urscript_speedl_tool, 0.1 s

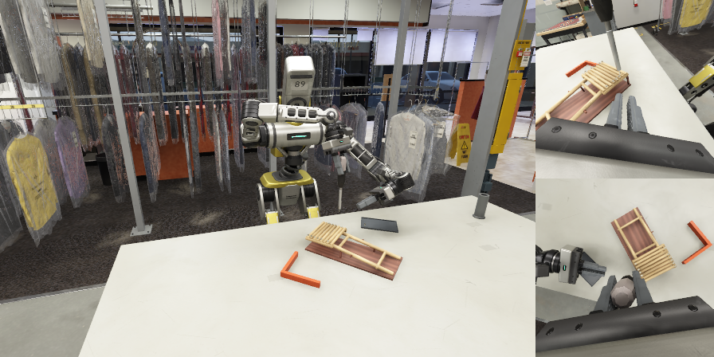R 280 352 1058, 25 92 -30, -78 0 -63, 28. L 368 513 1092, -89 41 -20, -4 37 93, 10. Base. Camera 630, -1 34 94, 100 2 0

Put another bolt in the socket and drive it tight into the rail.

speedl(in_tool([-0.076, 0.119, 0.037, 0.00, 0.00, 0.00]), a=5) # right
rq_move(254) # right
speedl(in_tool([0.006, 0.019, -0.029, -0.42, -0.61, 1.08]), a=5) # left
rq_move(232) # left
set_base([0.000, 0.000, 0.00])
